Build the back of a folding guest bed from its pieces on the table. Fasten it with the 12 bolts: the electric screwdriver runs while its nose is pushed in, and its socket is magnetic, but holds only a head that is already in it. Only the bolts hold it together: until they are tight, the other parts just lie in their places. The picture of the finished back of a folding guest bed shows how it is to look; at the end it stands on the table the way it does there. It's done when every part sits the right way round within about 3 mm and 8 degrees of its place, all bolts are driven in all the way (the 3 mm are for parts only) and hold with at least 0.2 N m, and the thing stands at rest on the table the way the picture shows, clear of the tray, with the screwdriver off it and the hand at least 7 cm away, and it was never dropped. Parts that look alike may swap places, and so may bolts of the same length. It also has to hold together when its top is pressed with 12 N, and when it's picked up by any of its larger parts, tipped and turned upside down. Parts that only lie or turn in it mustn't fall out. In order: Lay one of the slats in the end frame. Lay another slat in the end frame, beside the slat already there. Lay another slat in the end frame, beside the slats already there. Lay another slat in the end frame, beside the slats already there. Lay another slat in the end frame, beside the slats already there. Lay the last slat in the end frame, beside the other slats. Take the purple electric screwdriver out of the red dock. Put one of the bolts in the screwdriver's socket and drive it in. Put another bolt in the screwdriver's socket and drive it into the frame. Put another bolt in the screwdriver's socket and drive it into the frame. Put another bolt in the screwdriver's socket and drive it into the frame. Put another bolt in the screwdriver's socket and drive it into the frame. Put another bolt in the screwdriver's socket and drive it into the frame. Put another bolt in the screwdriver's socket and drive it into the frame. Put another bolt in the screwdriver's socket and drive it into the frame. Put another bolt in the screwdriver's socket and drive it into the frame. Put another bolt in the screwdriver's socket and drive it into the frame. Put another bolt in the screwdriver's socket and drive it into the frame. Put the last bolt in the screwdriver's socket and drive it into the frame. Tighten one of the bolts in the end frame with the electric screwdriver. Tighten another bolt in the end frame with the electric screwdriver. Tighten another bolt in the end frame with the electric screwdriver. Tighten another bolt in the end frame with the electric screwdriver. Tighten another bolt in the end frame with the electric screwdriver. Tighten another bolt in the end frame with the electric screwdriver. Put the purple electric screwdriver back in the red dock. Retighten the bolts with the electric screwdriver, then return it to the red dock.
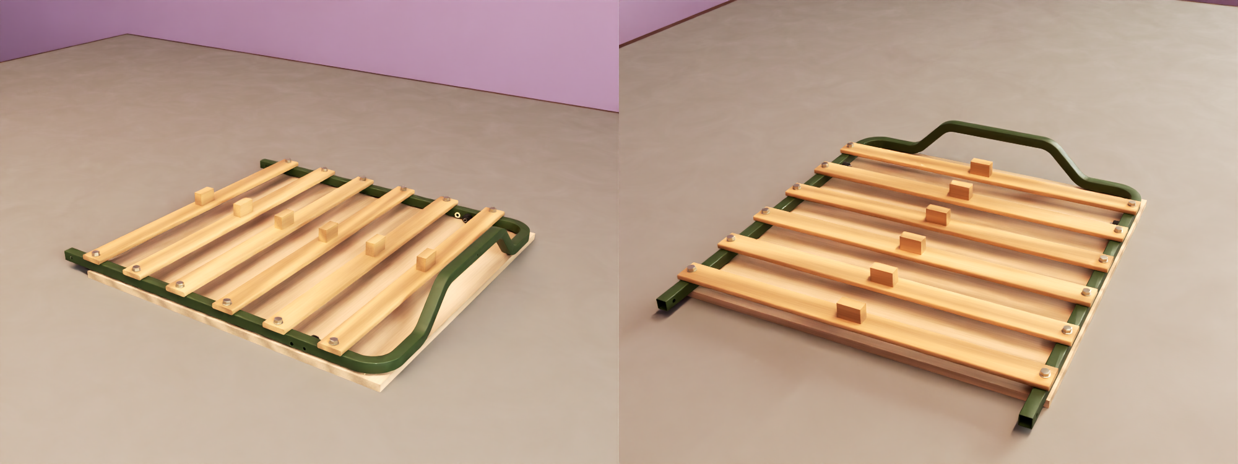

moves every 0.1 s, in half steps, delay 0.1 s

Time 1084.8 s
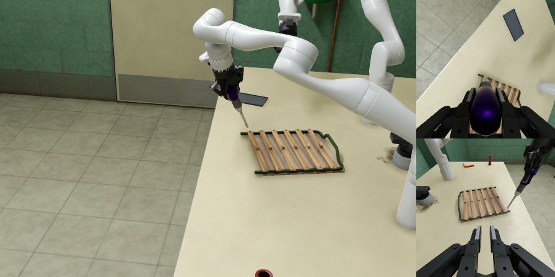C528 R572651710492556417401501510015e645562771 L519662650527586543576453545036e556600565

L500456448498500504500e504462445
L502470423496500504500
L508482407496500504500
L511484396496500504500
L510484390496500504500
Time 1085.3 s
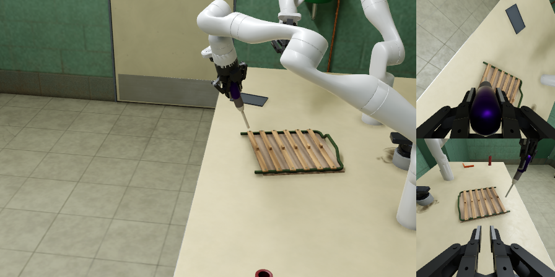C528 R572651710492556417401501510015e645562771 L520653632523588541578458547036e558590550

L508486388496500504500
L506486389496500504500e528466408
L506484391496500504500
L504484393494500505500
L505484395494500505500
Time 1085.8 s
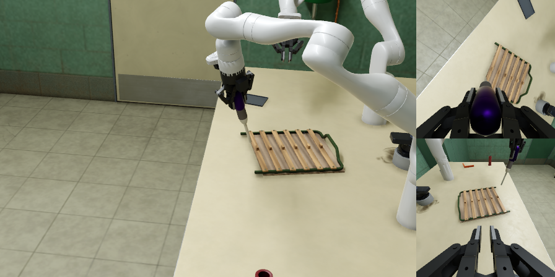C528 R572651710492556417401501510015e645562771 L522650603518591538580464548036e566578524

L505486395497502506500e539478429
L505484393497500506500
L508482392496500504500
L510480392496500504500
L508484390494500505500e546486443
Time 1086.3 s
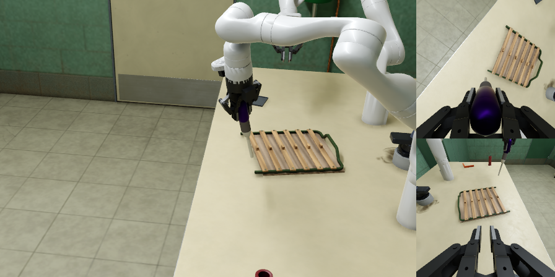C528 R572651710492556417401501510015e645562771 L524646574513593535582470549036e578571505

L505482393494500505500
L504482391496500504500
L504482389497500506500
L506484391497500506500
L509484394494500505500e542496459
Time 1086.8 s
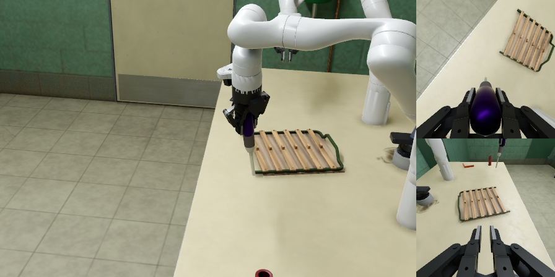C528 R572651710492556417401501510015e645562771 L525642545507595532583477550036e591567491

L508484392494500505500
L509486394496500504500
L506486393497500506500
L505484393495500507500
L506482393495500507500e531508469
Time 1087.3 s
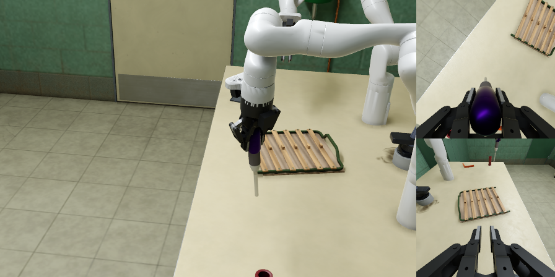C528 R572651710492556417401501510015e645562771 L527638516502596528585484551036e603566480

L504484393497500506500
L508486390496500504500
L510486390494500505500
L510484392495498507500
L508484392497498506500
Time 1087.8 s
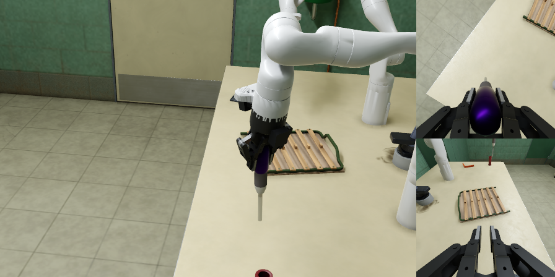C528 R572651710492556417401501510015e645562771 L530634487496597524585491551036e610568473

L506486393497500506500e505522475
L507488395494500505500
L506496405494500505500
L504506421496500504500
L504528443
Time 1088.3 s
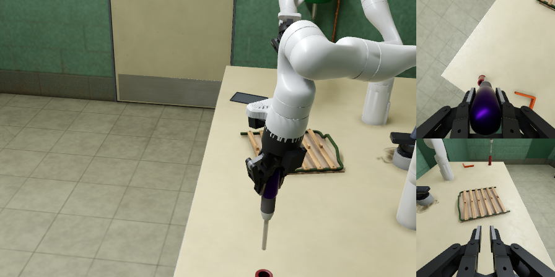C528 R572651710492556417401501510015e645562771 L531631460491597521586497552036e612573467

L503544468498500502500
L501552488
L502554498e522514478
L502556500
L502558500
